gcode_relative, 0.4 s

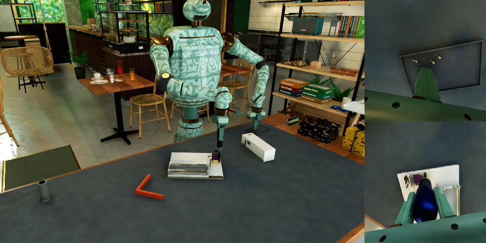R 521 -153 933, 0 0 -100, 87 -48 0, 35. L 304 323 783, 0 0 -100, 27 96 0, 0. Base. Camera 1427 -906 1505, -79 47 -39, 51 86 0

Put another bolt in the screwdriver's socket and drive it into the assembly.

T1 G91 G1 X-0.8 Y-0.5 Z-7.2 A0.0 B-0.1 C0.1 S24.3
T2 G91 G1 X0.0 Y0.0 Z0.0 A0.0 B0.0 C0.0 S4.3
